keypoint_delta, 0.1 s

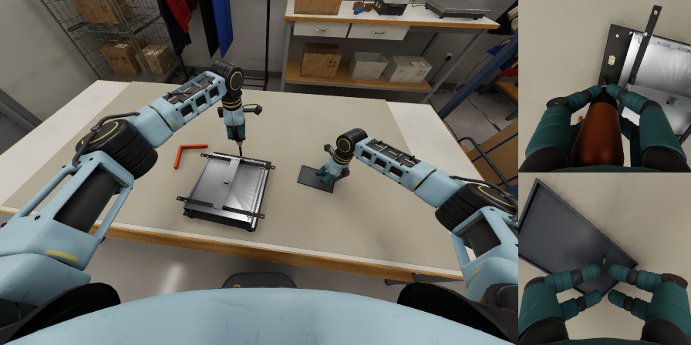R 290 610 387, 0 100 0, 94 0 33, 8, tips 19 -12 109, 19 12 109, -19 12 109, -19 -11 109. L -79 450 479, 2 100 5, 0 5 -100, 4, tips 21 10 128, 19 -11 129, -19 -2 129, -19 8 130. Base. Head 0 55. Camera 625, 0 82 57, 100 0 0

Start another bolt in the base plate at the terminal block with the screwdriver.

R500501500495500499503500502t500500500i500500500m500500500r500500500 L500502499500499505500500496t497485492i500527483m500526481r500469479 B500500500
